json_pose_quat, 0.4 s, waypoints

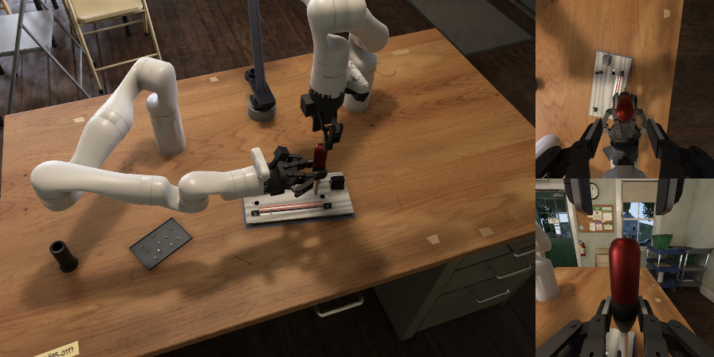R 471 -8 222, 0 100 -8, 100 0 0, 32. L 471 1 344, 0 1 -100, 100 0 0, 61. Camera 1155 -357 1109, -60 20 -77, 31 95 0
{"right": {"position": [0.471, -0.008, 0.222], "rotation": [0.478, -0.521, -0.520, -0.480], "gripper": 0.032}, "left": {"position": [0.471, 0.001, 0.344], "rotation": [0.001, -0.705, -0.709, -0.004], "gripper": 0.061}}

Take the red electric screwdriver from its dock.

{"right": {"gripper": 0.022}, "left": {"position": [0.472, 0.003, 0.265], "rotation": [0.002, -0.706, -0.708, -0.004]}}
